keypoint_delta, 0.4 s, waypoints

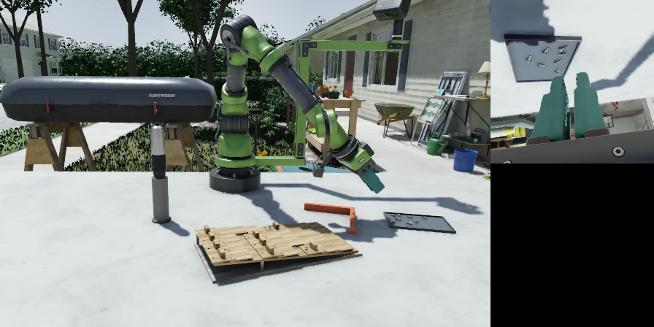R 336 272 886, 66 74 12, -18 -1 98, 11. Camera 359, 0 24 97, 100 -1 0

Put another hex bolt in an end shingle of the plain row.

R582525430504475584478475573
